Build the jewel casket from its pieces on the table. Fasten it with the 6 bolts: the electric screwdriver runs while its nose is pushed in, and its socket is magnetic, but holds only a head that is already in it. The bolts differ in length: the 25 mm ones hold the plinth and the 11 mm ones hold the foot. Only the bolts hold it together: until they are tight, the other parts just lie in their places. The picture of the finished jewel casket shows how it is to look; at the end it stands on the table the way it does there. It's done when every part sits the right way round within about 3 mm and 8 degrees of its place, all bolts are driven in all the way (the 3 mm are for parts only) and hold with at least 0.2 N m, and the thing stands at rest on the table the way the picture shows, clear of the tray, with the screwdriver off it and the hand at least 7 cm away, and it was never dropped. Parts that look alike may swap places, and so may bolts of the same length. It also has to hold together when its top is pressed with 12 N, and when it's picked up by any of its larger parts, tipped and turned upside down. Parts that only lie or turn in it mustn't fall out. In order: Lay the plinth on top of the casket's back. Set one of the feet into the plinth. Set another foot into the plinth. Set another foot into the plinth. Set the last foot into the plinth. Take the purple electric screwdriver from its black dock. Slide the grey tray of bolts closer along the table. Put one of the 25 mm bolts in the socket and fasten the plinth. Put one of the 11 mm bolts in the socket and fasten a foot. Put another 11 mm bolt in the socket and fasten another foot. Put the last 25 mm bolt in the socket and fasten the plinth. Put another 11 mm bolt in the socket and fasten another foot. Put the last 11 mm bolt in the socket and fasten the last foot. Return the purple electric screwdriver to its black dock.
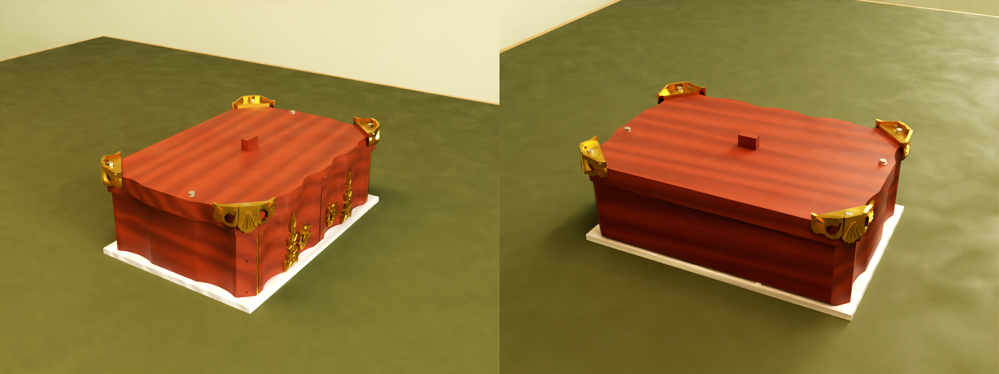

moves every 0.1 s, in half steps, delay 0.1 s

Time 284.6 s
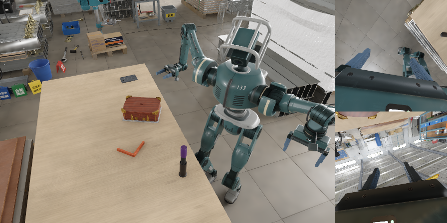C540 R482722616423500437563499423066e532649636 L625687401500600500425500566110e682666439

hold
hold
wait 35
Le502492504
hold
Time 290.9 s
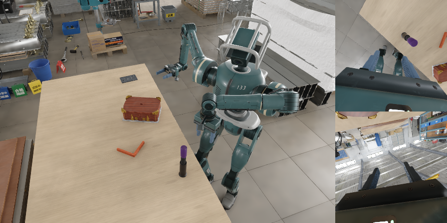C540 R482722616423500437563499423066e532649636 L537708449500600500425500566062e614645438

L431562537e425524522
L436564532
L445562528
L456556521
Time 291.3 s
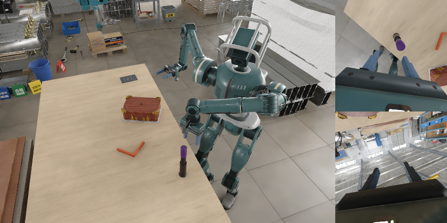C540 R482722616423501437563499423066e532649636 L523721457500600500425500566062e597651442

L466546515
L475534511
L487518506
L495506502
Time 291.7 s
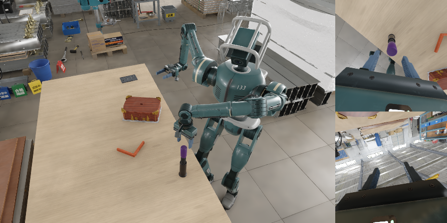C540 R482722616423501437563499423066e532649636 L516730460500600500425500566062e589657445

hold
L500500500
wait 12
L500510500
L500528500
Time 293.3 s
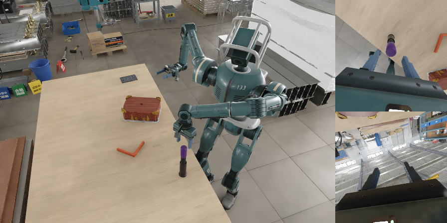C540 R482722616423500437563499423066e532649636 L516730460500600500425500566062e588658445

L502550501
L500568500e487526499
L498576499
L498574499
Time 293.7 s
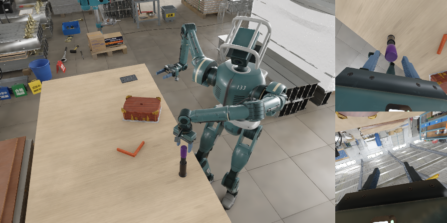C540 R482722616423500437563499423066e532649636 L516740460500600500425500566062e586662445

L500562500
L500548500
L500530500
L500514500
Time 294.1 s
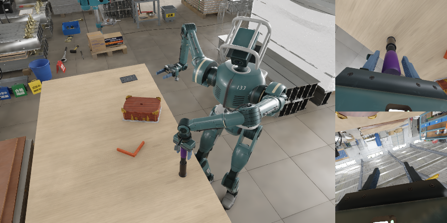C540 R482722616423500437563499423066e532649636 L516753460500600500425500566062e584669444

hold
hold
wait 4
L500502500
L500506500
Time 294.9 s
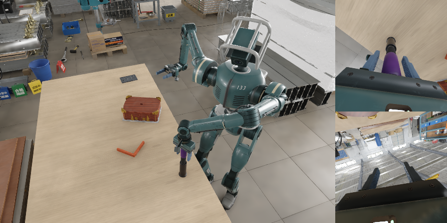C540 R482722616423500437563499423066e532649636 L516755460500600500425500566062e583670444

L500510500
L500512500
L500512500
L500512500
